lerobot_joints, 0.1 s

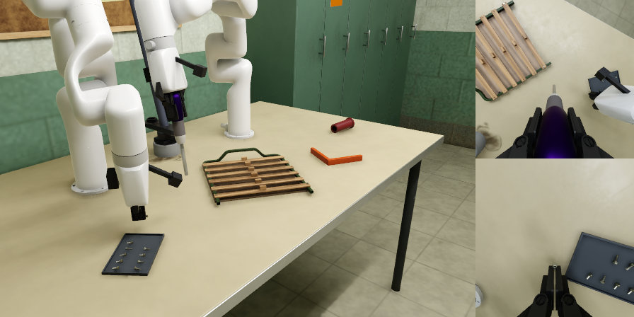R joints 8 1 -19 146 6 45 -70, 391 -382 60, -18 11 -98, 79 -57 -21, 2. L joints 55 23 16 83 -20 71 99, 342 -209 263, 24 1 -97, 40 -91 9, 36. Camera 1127 -812 512, -64 68 -37, 73 68 -2
{"right_j1.pos": 8.2, "right_j2.pos": 0.8, "right_j3.pos": -19.2, "right_j4.pos": 146.0, "right_j5.pos": 6.5, "right_j6.pos": 44.7, "right_j7.pos": -70.4, "right_grip.pos": 2, "left_j1.pos": 54.8, "left_j2.pos": 23.2, "left_j3.pos": 15.7, "left_j4.pos": 83.4, "left_j5.pos": -20.4, "left_j6.pos": 71.0, "left_j7.pos": 99.2, "left_grip.pos": 41}

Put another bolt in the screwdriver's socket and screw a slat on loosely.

{"right_j1.pos": 5.9, "right_j2.pos": 2.8, "right_j3.pos": -19.8, "right_j4.pos": 144.4, "right_j5.pos": 24.2, "right_j6.pos": 52.2, "right_j7.pos": -98.7, "right_grip.pos": 0, "left_j1.pos": 55.5, "left_j2.pos": 32.9, "left_j3.pos": 15.4, "left_j4.pos": 64.6, "left_j5.pos": -15.7, "left_j6.pos": 82.6, "left_j7.pos": 99.9, "left_grip.pos": 0}
